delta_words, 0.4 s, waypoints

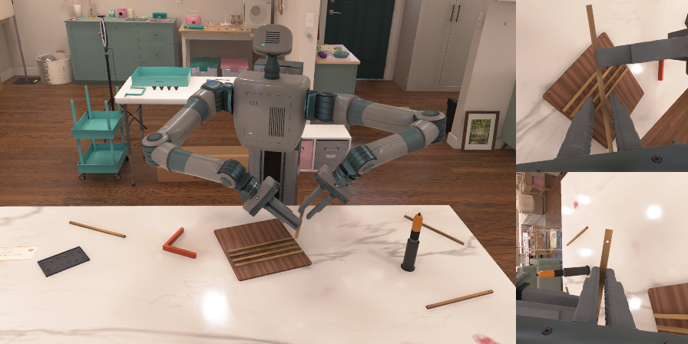R 142 798 1222, 80 58 -18, -56 82 13, 8. L 177 791 1281, -57 81 12, -79 -58 17, 24. Base. Camera 1775, 1 45 89, 100 -3 0

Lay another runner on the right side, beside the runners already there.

R right 1 away 1 tipright 2 close 8 L right 32 down 4 away 58 tipaway 2 tipleft 11 B500500500
